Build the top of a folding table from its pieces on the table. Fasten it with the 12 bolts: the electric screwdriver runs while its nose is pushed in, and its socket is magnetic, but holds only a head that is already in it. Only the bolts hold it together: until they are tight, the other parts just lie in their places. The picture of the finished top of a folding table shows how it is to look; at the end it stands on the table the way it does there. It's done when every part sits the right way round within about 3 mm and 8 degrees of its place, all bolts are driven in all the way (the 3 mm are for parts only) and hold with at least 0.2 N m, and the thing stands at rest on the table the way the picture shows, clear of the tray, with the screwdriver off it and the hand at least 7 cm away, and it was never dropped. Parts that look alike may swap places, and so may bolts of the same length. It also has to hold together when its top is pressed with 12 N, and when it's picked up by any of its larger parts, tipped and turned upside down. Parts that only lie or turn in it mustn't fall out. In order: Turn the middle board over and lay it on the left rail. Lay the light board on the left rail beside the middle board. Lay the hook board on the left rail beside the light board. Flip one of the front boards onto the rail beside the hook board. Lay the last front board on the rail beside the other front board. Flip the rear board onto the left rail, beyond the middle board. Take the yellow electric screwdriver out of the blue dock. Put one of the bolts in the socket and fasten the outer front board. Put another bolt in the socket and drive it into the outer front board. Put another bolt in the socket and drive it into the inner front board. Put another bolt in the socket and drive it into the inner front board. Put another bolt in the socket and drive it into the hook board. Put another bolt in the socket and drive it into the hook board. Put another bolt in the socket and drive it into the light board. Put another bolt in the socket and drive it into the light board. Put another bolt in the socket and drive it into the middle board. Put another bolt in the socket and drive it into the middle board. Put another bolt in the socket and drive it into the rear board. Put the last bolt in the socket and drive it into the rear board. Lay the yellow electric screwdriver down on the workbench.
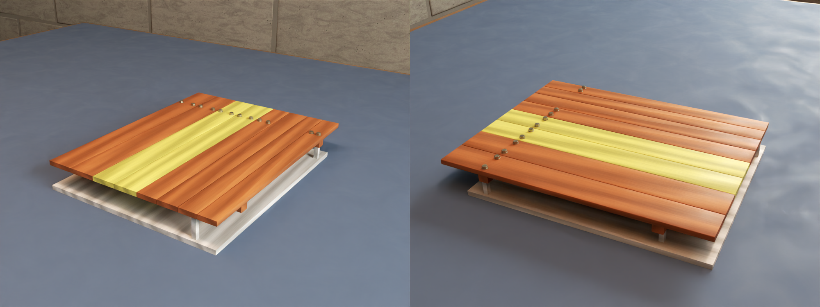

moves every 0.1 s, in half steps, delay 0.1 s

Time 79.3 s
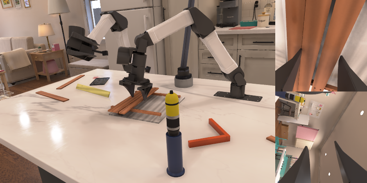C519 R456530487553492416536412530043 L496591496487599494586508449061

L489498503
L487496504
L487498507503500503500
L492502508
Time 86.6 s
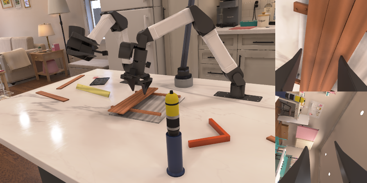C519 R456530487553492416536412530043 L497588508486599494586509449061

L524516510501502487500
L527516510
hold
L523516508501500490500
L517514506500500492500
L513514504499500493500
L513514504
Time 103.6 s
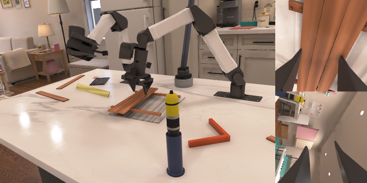C519 R456530487553492416536412530043 L498588507487599492586507450061

L497470492500500500500
L496472482
L493486476
L493502473
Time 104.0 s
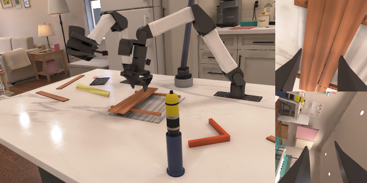C519 R456530487553492416536412530043 L497583505487599492586507450061

L493510473
L489512475
L486512475
L487510473501500501500
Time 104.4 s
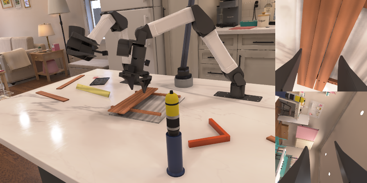C519 R456530487553492416536412530043 L496584500487599492586507450061

L487510473504500501500
L487512473
L487512473
L487512473501502501500
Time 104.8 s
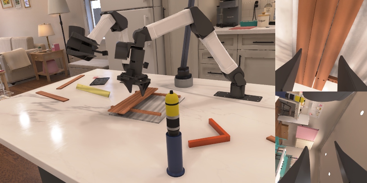C519 R456530487553492415536412530043 L494586495487599494587508451061

L486512475
L484512476
L484514479
L486514480501500504500
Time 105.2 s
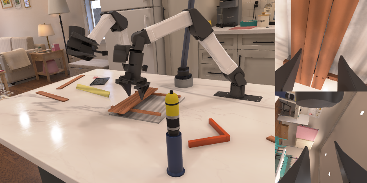C519 R456530487553492416536412530043 L493588490488599494586508450061

L486514489
L486512497
L486510503501502501500
L484506504
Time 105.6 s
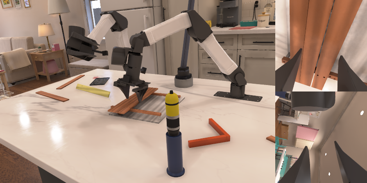C519 R456530487553492415536412530043 L490589489486599495586509450061

L486502506503500503500
L489502506
L492502506
hold
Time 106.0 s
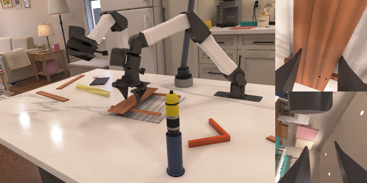C519 R456530487553492416536412530043 L489590489486599496586510450061

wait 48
L494500506
L497498503
L501492499
L506482497500502500500
L514470486
L525462469
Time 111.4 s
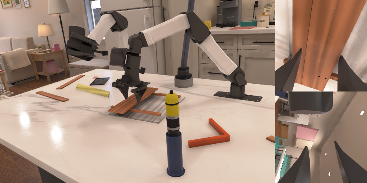C519 R456530487553492416536412530043 L490589488487599495586509450061

L535462450500500500500
L548466438499502499500
L558476428500504497495
L569486419
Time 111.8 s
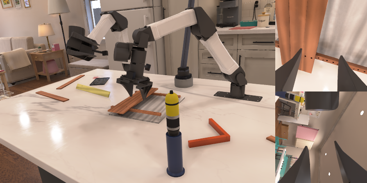C519 R456530487553492416536412530043 L497583478487599495586508449061

L575492416501504496495
L583492419501504496500
L588490424500504497497
L592492428501504499500
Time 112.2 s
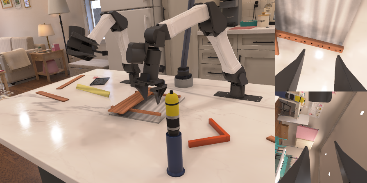C519 R456530487553492416536412530043 L512582461490599495585506447048

L590496432501504499500
L592500433501504499500
L596502438503504497500
L600502442501504499500
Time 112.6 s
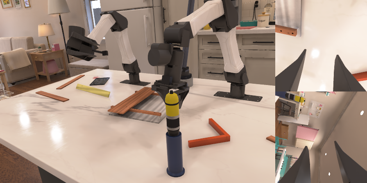C519 R456530487553492416536412530043 L530582447491600496584505446048

L603502448503506500500
L606500453503506500500
L607500457
L612502462503504500500
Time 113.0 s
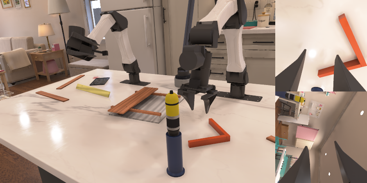C519 R456530487553492416536412530043 L550583436492600497582505444048

L613502466503506500500
L615500470501506501500
L617500479501506501500
L616502483503506503500
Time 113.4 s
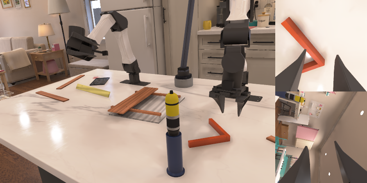C519 R456530487553492416536412530043 L573584429493600498581505442048

L613502486
L613502491503504503500
L615502498501506504500
L613502506501506504500
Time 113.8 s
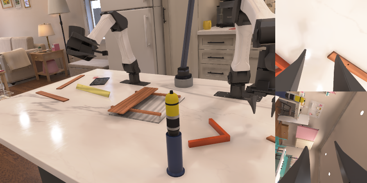C519 R456530487553492416536412530043 L595585426491600499579507440048

L615502513501506504500
L615502515501506504500
L615502518500506506500
L609504521
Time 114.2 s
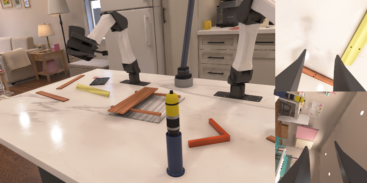C519 R456530487553492416536412530043 L618586428489599499577508437048

L598506521500504506500
L581508518500504506500
L562506517500504506500
L542504514
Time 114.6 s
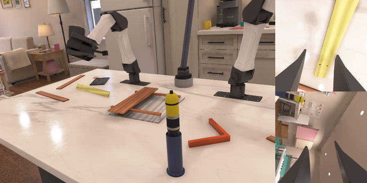C519 R456530487553492416536412530043 L636587432486599499576510435048

L524504510
L511502506
hold
hold
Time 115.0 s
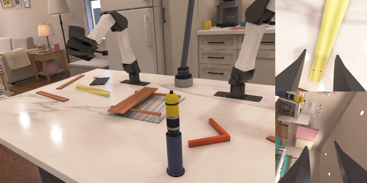C519 R456530487553492416536412530043 L640587433485599499575511435048

L500502500
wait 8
L501506499
L504512499
L506520497
L506532497497500500500
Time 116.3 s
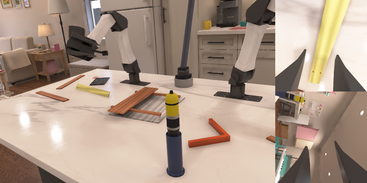C519 R456530487553492416536412530043 L641588433485599500575511435048

L507542499499500499500
L507542501499500499500
L507534501
L504524504
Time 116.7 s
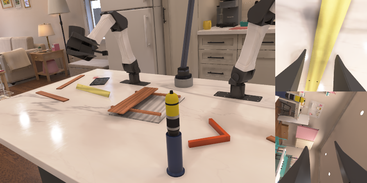C519 R456530487553492416536412530043 L642595433486599498575509435048

L503516503
hold
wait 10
L501504499
L503504497
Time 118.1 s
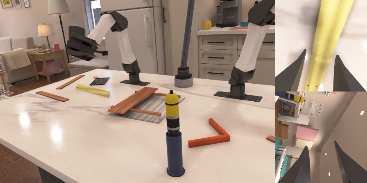C519 R456530487553492416536412530043 L642597433486599498575509435048

hold
L501502496
hold
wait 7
L503500497499500499495
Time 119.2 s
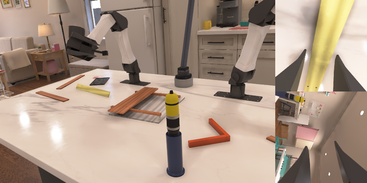C519 R456530487553492416536412530043 L642598433486599498575509435048

hold
L501500499500500500495
hold
L503500500500500500495
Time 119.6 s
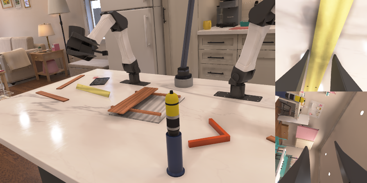C519 R456530487553492416536412530043 L642598433486599498575509435039

hold
L501500499500500500495
hold
L501500499499500499495
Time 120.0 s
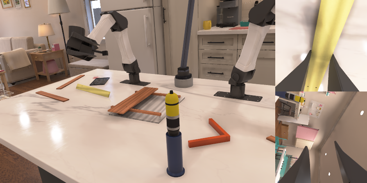C519 R456530487553492416536412530043 L643598433486599498575509435031

hold
hold
hold
hold
L501500499
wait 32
R499498501
R492500508501504499500 L501492499
R483502514504510499494 L500484497500500500500
R466508525508520494500 L493470496
R451512535510528493494 L486460492
R436518550513536490500 L467450490500498497500
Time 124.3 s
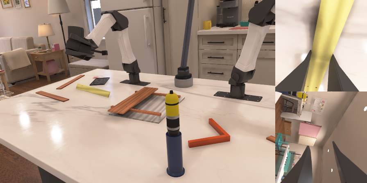C519 R452531489547494412536410525037 L642595433485599499575510435031

R428524561517542489494 L449444492501498496500
R424532571520546486500 L428444490503498494500
R425538578521548484496 L415448492503498494500
R429546582524548484500 L404452494503496492500
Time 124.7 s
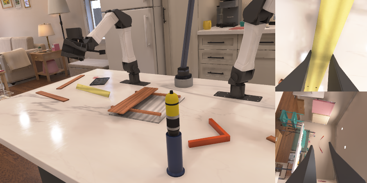C519 R438536500521501402533406506026 L632586431488599500576510436031

R435552585524546484500 L397456499503496492500
R442556589524544484500 L391462502503496492500
R448560592525542483500 L391468504500496492500
R455562591527540482500 L390470511500496492500
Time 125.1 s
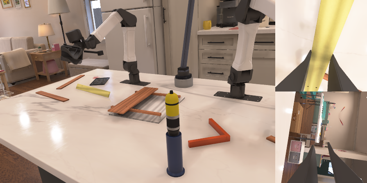C519 R425545517490516402521404482022 L612579430492600503577508437031

R463564591527540482500 L390470517497496492500
R472564596527538482500 L388472521496496493500
R479564600527538479500 L388476524496494493500
R487564603527536476500 L390476528494494492500
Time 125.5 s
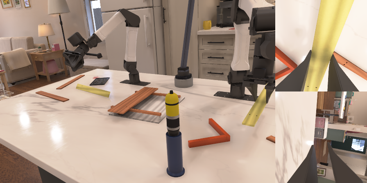C519 R416557535467536413502408462022 L590575433498600504579504439031

R497562602528534475500 L394480533493496493500
R510560600527532473500 L394490538494496494500
R520558599525530472500 L395498543497494494500
R528556599525528469500 L397504547497494494500
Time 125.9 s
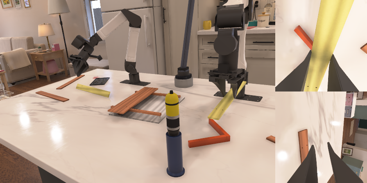C519 R415569555456557430476418448022 L569572439501600499580499441031

R533550592524526470500 L401506551494496494500
R533538581520522475500 L401508557493496496500
R527526566516516479500 L401510559492496497500
R523518548513512484500 L405514561492496500500
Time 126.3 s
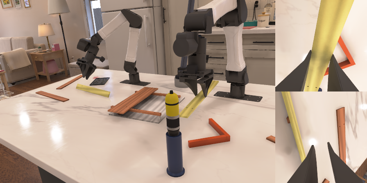C519 R420579573458575449451434444022 L549573449505600497582494443031

R516510533508508489500 L408518564492496500500
R507504518 L412520568493496501500
L415520574493496501500
L419520575493496501500
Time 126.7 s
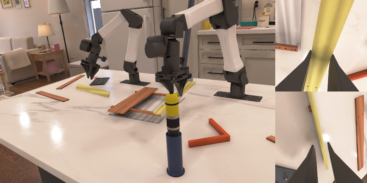C519 R424582580462581455442441443022 L531576462505600492583491445031

L419524575492498503500
L424530576493498504500
L431532578494496503500
L441528568494496503500
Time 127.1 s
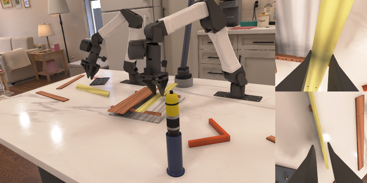C519 R424582580462581455442441443022 L516581477504599488584490446031

L452524557494498503500
L466516540496500504500
L476512527
L486506514
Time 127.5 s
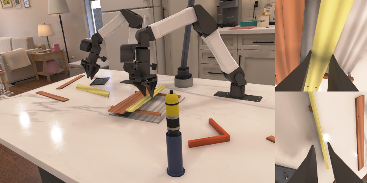C519 R424582580462581455442441443022 L507586488502599485585490448031

L493502504499498501500
hold
hold
L494502500
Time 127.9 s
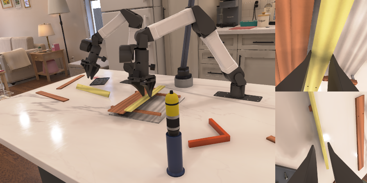C519 R424582580462581455442441443022 L506586490502599485585490448031

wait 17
L496504501
L496508501
L497512503500498503500
L496514504
L499510504
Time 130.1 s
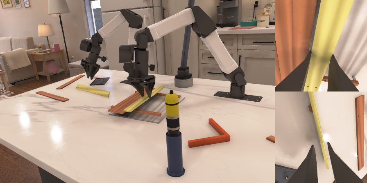C519 R424582580462581455442441443022 L505587490501599485585491449031

hold
L499500501
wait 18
L497498503
L494496503
L492496503500500503500
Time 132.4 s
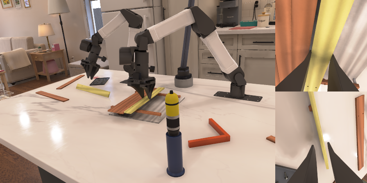C519 R424582580462581455442441443022 L505588491501599485585491449031

L492498503
L494502503
L494502503
L493504501
hold
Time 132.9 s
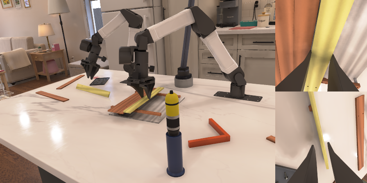C519 R424582580462581455442441443022 L505588491500599485585492449031

L494502503499500501515
L496500504499500501510
hold
hold
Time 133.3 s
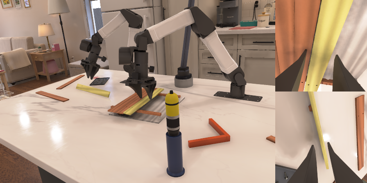C519 R424582580462581455442441443022 L505588491501599484585491449041

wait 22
L497496500
L499490499
L499486501
L499482501
L497484500
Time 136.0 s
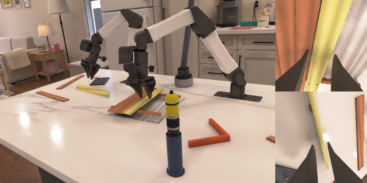C519 R424582580462581455442441443022 L505587490501599485585491449041

L497488500501500501525
L490492499503500503500
L483492494503500506500
L476496490506500508500
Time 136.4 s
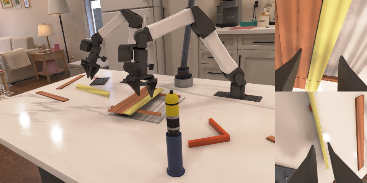C519 R424582580462581455442441443022 L504586490500599486586492449066

L472502489507500510500
L466506486507500510500
L466506486507500510500
L465504487508500511500
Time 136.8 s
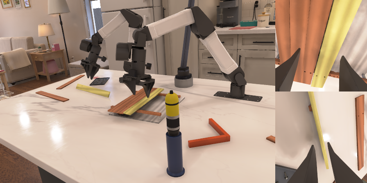C519 R424582580462581455442441443022 L499585489494599489586500449066

L466504489508500511500
L470506490506500511500
L479512493504500507500
L487516496
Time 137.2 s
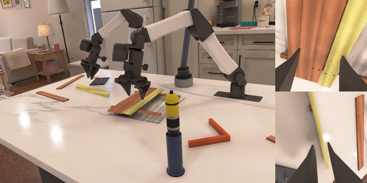C519 R424582580462581455442441443022 L493585487487599494586508450066

L496520499
L499520499
L503524497501500496500
L504526499
